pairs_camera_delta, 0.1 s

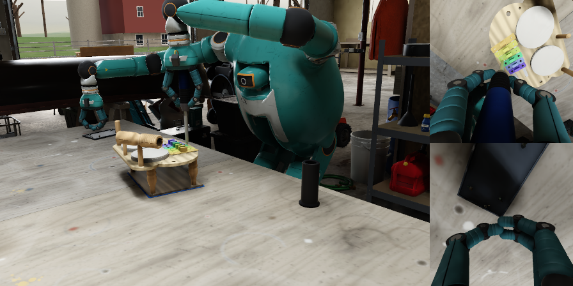R -476 -50 1528, 2 96 27, 99 2 -15, 0, tips 0 -5 128, 12 3 130, -12 4 130. L -81 -112 1041, 7 96 29, -99 3 15, 17, tips 0 18 145, 12 -18 146, -12 -15 147. Base. Camera 383, -3 -96 -26

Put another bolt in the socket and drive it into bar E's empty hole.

R: position x=+0 y=+0 z=+0 thumb thumb_x=+0 thumb_y=+0 thumb_z=-1 index index_x=+0 index_y=+0 index_z=+0 middle middle_x=+0 middle_y=-2 middle_z=-1 | L: position x=+0 y=-1 z=+0 grip=-15 thumb thumb_x=+0 thumb_y=-26 thumb_z=-13 index index_x=+0 index_y=+26 index_z=-13 middle middle_x=+0 middle_y=+15 middle_z=-6 | base forward=+0 left=+0 turn_left=+0.0
